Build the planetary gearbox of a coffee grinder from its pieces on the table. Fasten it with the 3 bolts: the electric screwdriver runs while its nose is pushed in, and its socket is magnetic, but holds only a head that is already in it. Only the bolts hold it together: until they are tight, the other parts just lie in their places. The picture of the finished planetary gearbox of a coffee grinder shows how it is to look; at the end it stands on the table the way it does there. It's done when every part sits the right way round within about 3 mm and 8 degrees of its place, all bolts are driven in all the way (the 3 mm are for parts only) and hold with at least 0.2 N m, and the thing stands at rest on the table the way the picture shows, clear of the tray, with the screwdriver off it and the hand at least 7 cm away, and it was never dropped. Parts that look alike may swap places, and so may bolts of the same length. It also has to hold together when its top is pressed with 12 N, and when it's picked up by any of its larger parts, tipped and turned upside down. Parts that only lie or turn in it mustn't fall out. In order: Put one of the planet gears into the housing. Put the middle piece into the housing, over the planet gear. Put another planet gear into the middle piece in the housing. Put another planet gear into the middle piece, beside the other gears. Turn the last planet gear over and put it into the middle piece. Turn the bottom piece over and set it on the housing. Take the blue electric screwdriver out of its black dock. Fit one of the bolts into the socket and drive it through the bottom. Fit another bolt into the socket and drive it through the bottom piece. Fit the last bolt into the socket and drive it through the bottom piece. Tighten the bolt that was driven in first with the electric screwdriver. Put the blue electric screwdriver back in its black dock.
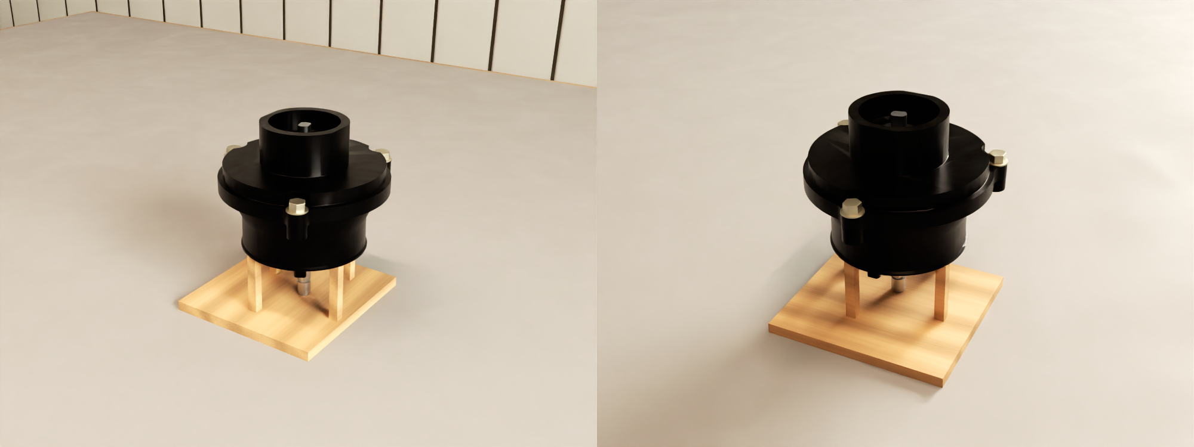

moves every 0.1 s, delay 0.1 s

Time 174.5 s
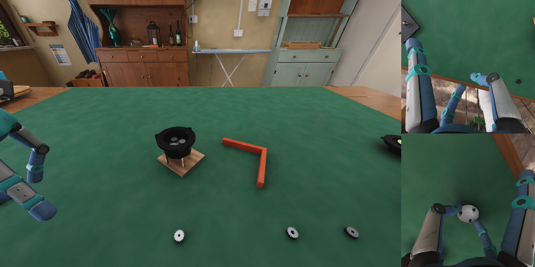C536 R661570283500600500400500491034t500476623i596500608m500523624r404500609e648461239 L439544276500600500544500590017t500515623i593500611m500485623r405500610e369485255 E497535

Rt500508497i498500502r502500502
Rt500507498i497500503r503500502
Ri495500504m500493498r503500502
Rt500505498i495500504m500492497r502500502
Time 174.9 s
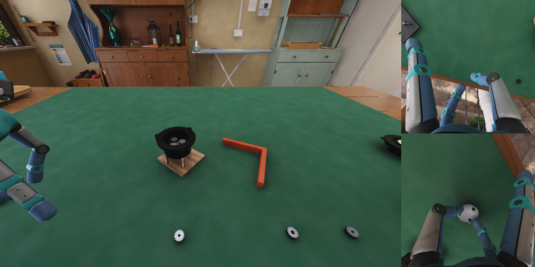C536 R661570283500600500400500491027t500480622i594500610m500520622r407500611e648460239 L439544276500600500544500590017t500515623i593500611m500485623r405500610e370485255 E497535

Rt500506497m500490496r505500504
Rt500507497i495500503m500489495
Rt500508497i496500503m500488495r503500502
Rt500509496i496500503m500486494r502500501
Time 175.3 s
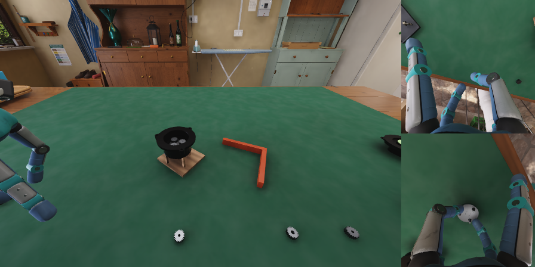C536 R661570283500600500400500491027t500480622i588500615m500520622r411500614e648460239 L439544276500600500544500590017t500515623i593500611m500485623r405500610e370485255 E497535

Rt500510496i497500502m500485493r503500502
Rt500511495i497500502m500484492r504500503
Ri497500502m500483492r505500503
Rt500512494i497500502m500481491
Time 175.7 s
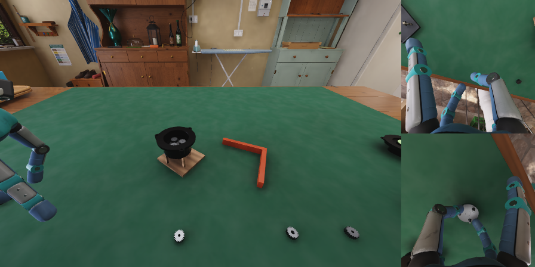C536 R661570283500600500400500491026t500480622i585500617m500520622r414500617e648460239 L439544276500600500544500590017t500515623i593500611m500485623r405500610e370485255 E497535

Rt500513494m500480490
Rt500514493i498500501m500479489r503500501
Rt500515492i498500501m500478488r503500502
Rt500516492i498500501m500477487r503500502
Rt500517491i497500501m500476486r503500502
Rm500475485r503500501
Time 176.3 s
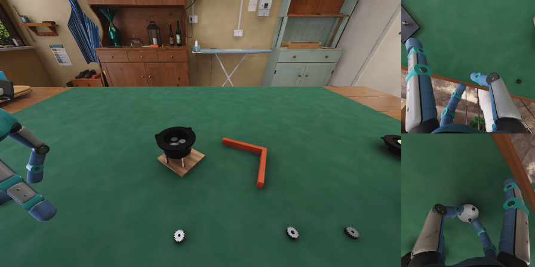C536 R661570283500600500400500491026t500480622i581500619m500520622r420500620e648460239 L439544276500600500544500590017t500515623i593500611m500485623r405500610e370485255 E497535

Rt500518490i496500502m500474485
Rr503500501
Ri497500501
Ri498500501
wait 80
R500499499
R500496499
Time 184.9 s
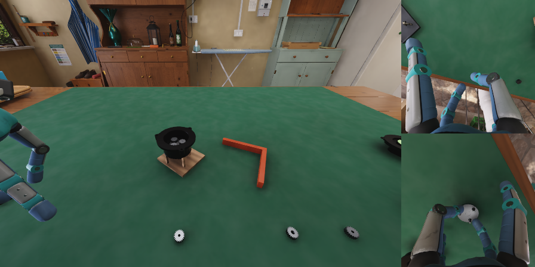C536 R661570283500600500400500491026t500481622i576500622m500520622r424500621e648460239 L439544276500600500544500590017t500515623i593500611m500485623r405500610e370485255 E497535

R501492500
R501486500
R500482500
R500479504500499500500
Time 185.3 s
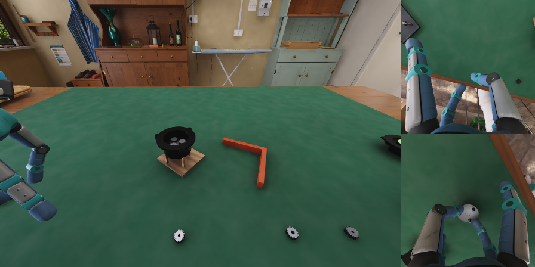C536 R661567283500600500400500491026t500481622i576500622m500520622r424500621e648459237 L439544276500600500544500590017t500515623i593500611m500485623r405500610e369485255 E497535

R500477510500496500500
R499477519499493500500
R498478526499490501500
R496479532499487501500
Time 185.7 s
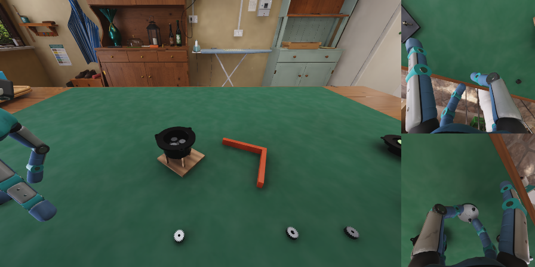C536 R661558287500600499401500485026t500481622i576500622m500520622r424500621e648456236 L439544276500600500544500590017t500515623i593500611m500485623r405500610e369485255 E497535

R494478534499486500500
R490478533500485500500
R486478531500484501500
R482479529499485501500e493499520
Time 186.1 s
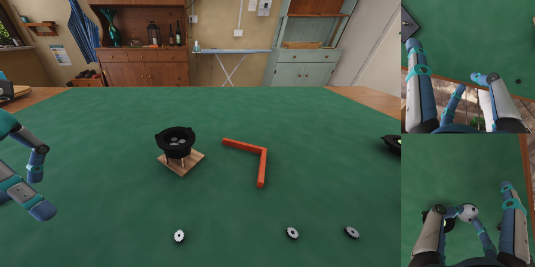C536 R658549302499600498407498464026t500481622i576500622m500520622r424500621e646457243 L439544276500600500544500590017t500515623i593500611m500485623r405500610e369485255 E497535

R478481528499485500500
R472483526499485500500
R468486521499485501500
R466487516500485501500
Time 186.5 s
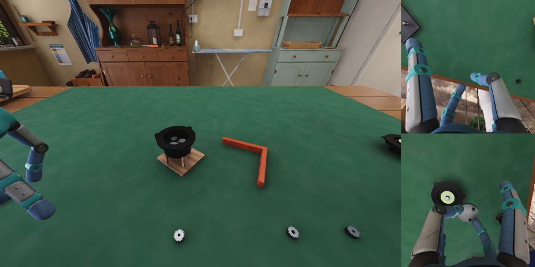C535 R647541315499600496417497445026t500481622i576500622m500520622r424500621e641457251 L437544279500600500545500589017t500515623i593500611m500485623r405500610e367485258 E497535

R465488512500486501500
R463489509499486501500
R461490507499486501500
R458492506500486500500
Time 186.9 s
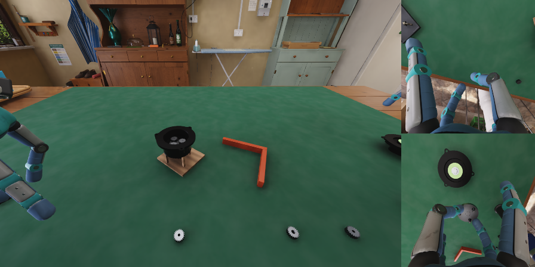C535 R631537321498600495431495427026t500481622i576500622m500520622r424500621e639456257 L437544279500600500545500589017t500515623i593500611m500485623r405500610e367485258 E497535

R457494504499486500500
R460494504499486501500
R462494504499486501500e490497516
R461495502499486501500
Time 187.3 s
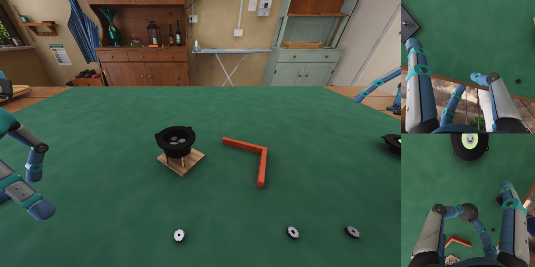C535 R613534323499600493449494414026t500481622i576500622m500520622r424500621e635456263 L437544279500600500545500589017t500515623i593500611m500485623r405500610e367485258 E497535

R460497500499485501500
R461497499500485501500
R461496500500486501500
R460497499499486501500
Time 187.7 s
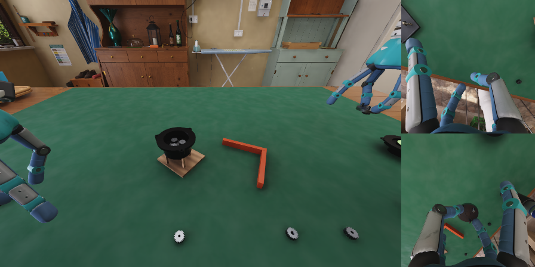C536 R597534323500600492471492405026t500481622i576500622m500520622r424500621e632457269 L439545276500600500544500590017t500515623i593500611m500485623r405500610e370485255 E497535

R459498498499485501500
R459497497499485501500e481499519
R459496497499485501500
R459496498500485501500
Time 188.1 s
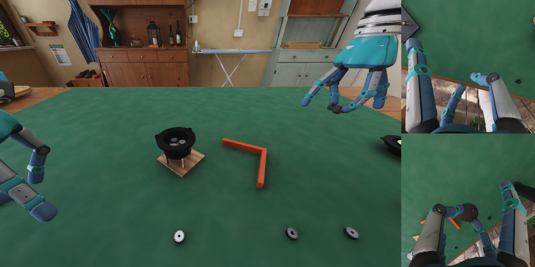C536 R581534323501600491490491401026t500481622i576500622m500520622r424500621e625457277 L439544276500600500544500590017t500515623i593500611m500485623r405500610e370485255 E497535

R459496498500485501500
R460496498499486500500
R460496498499486500500
R458495498500485501500
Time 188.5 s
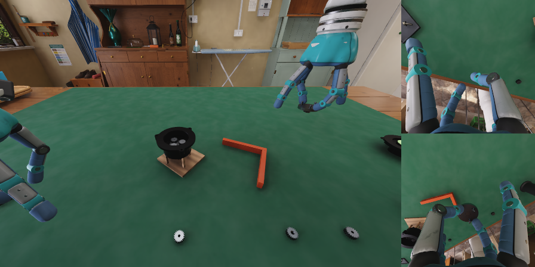C536 R561533322502599490516489402026t500481622i576500622m500520622r424500621e615458286 L439544276500600500544500590017t500515623i593500611m500485623r405500610e369485255 E497535

R458494497500485501500
R458495496499485501500e468499515
R458496496499486501500
R459496496499486501500
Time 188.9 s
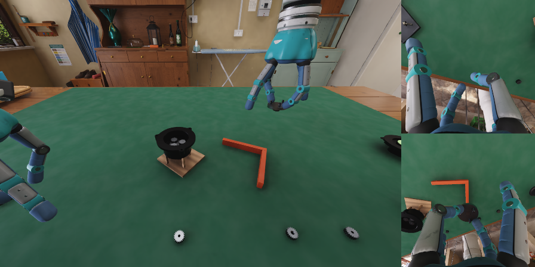C536 R542531321504599489538489408026t500481622i576500622m500520622r424500621e601458293 L439544276500600500544500590017t500515623i593500611m500485623r405500610e370485254 E497535

R459497496499485501500
R459499498500485501500
R460502499500486501500
R460504499500485501500
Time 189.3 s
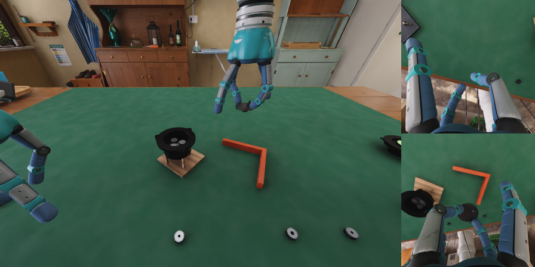C536 R524532320505599489558488419026t500481622i576500622m500520622r424500621e585461298 L439545276500600500544500590017t500515623i593500611m500485623r405500610e370485254 E497535

R460506499500485501500
R461508498499485501500
R462511497499485500500
R463514497500486501500
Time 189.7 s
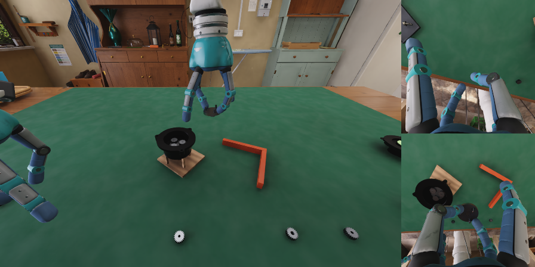C536 R508534320506599489573488432026t500481622i576500622m500520622r424500621e568465299 L439545276500600500544500590017t500515623i593500611m500485623r405500610e370485254 E497535

R465516497500486501500
R469518497500487501500
R475520498500489501500
R485519499500493500500
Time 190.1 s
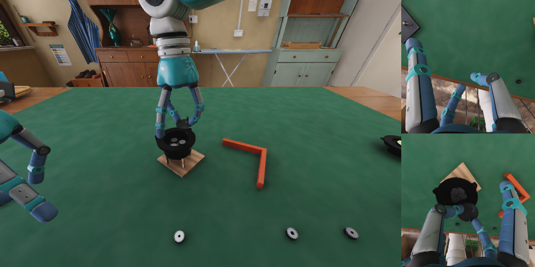C536 R491543318508599489587488452026t500481622i576500622m500520622r424500621e551472296 L439545276500600500544500590017t500515623i593500611m500485623r405500610e370485254 E497535

R493517499500497500500
R497512500
R500507500
hold
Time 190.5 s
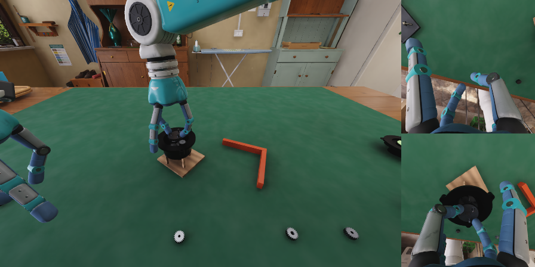C536 R486551318509599489590488458026t500481622i576500622m500520622r424500621e544478294 L439545276500600500544500590017t500515623i593500611m500485623r405500610e370485254 E497535

R500499499
hold
hold
hold
hold
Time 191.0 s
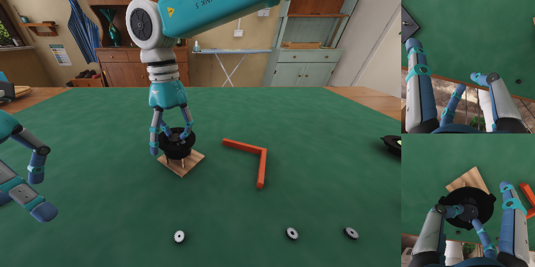C536 R486552318509599489590488458026t500481622i576500622m500520622r424500621e544479294 L439545276500600500544500590017t500515623i593500611m500485623r405500610e370485254 E497535

hold
hold
hold
hold
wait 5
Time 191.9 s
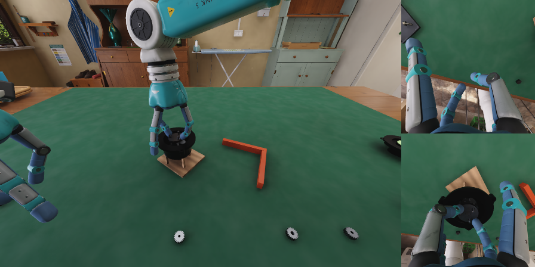C536 R486552318509599489590488458026t500481622i576500622m500520622r424500621e544479294 L439545276500600500544500590017t500515623i593500611m500485623r405500610e370485254 E497535

hold
hold
hold
hold
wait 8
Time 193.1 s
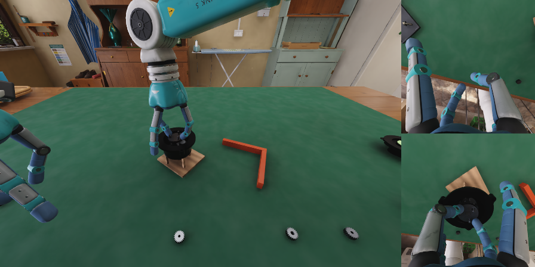C536 R486552318509599489590488458026t500481622i576500622m500520622r424500621e544479294 L439545276500600500544500590017t500515623i593500611m500485623r405500610e370485254 E497535

hold
hold
hold
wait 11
R501499501498499501500
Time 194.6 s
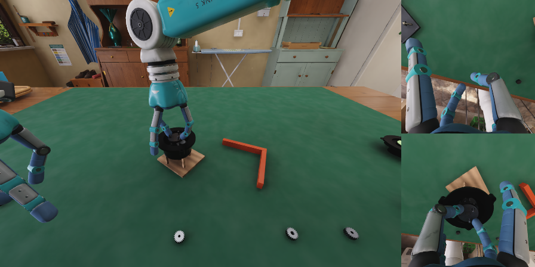C536 R486552318509599489590488458026t500481622i576500622m500520622r424500621e544479294 L439545276500600500544500590017t500515623i593500611m500485623r405500610e370485254 E497535

R501501501496499502500
R500502500
R500501500
R500500500
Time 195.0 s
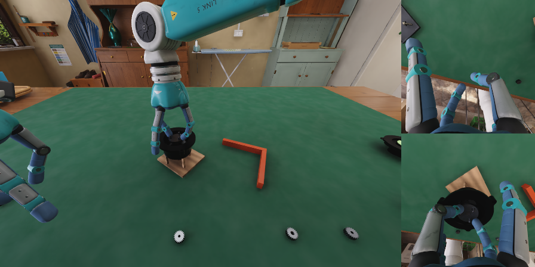C536 R486553319507599486591488459026t500481622i576500622m500520622r424500621e544480293 L439545276500600500544500590017t500515623i593500611m500485623r405500610e370485254 E497535

R500499500500499500500
R500500500500497500500
R500500500500496500500
R500500500500496500500
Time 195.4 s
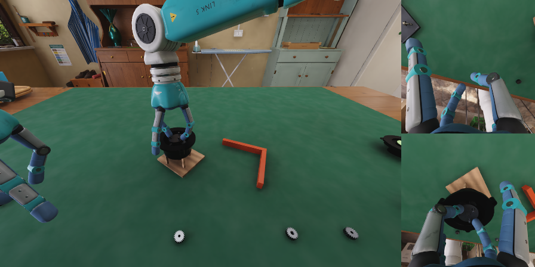C536 R486553319507599486591488461026t500481622i576500622m500520622r424500621e543481293 L439545276500600500544500590017t500515623i593500611m500485623r405500610e370485255 E497535

R499500500500496500500
hold
hold
hold
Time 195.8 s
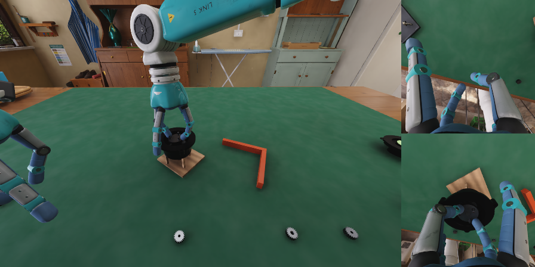C536 R486554319508599486593488466026t500481622i576500622m500520622r424500621e543481293 L439545276500600500544500590017t500515623i593500611m500485623r405500610e370485255 E497535

hold
hold
hold
hold
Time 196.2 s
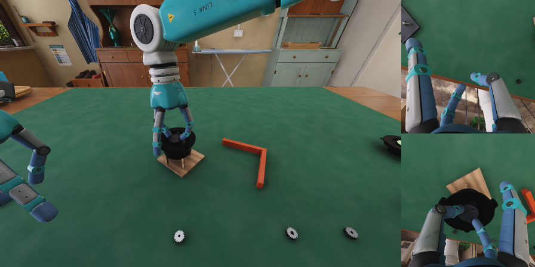C536 R486553319508599486593488466026t500481622i576500622m500520622r424500621e543481293 L439545276500600500544500590017t500515623i593500611m500485623r405500610e370485255 E497535

hold
hold
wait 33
R501499499500498500500
R501499499499497501500
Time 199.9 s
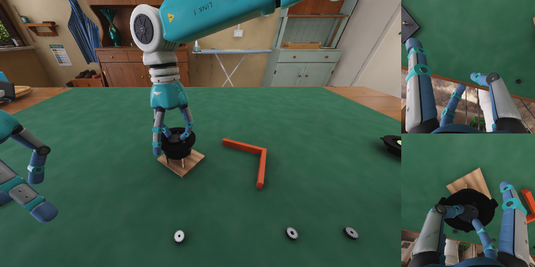C536 R486554319508599486593488467026t500481622i576500622m500520622r424500621e543481293 L439545276500600500544500590017t500515623i593500611m500485623r405500610e370485255 E497535

R500499499498500501500
R500499499499504500500
hold
R501499499
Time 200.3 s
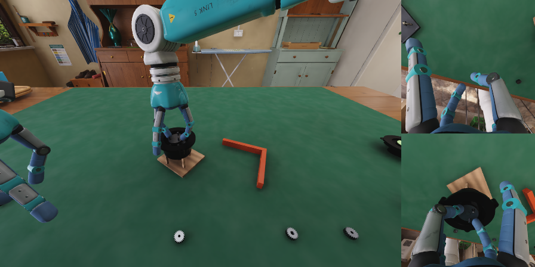C536 R486554319507598484593488465026t500481622i576500622m500520622r424500621e543481293 L439545276500600500544500590017t500515623i593500611m500485623r405500610e370485255 E497535

hold
hold
hold
hold
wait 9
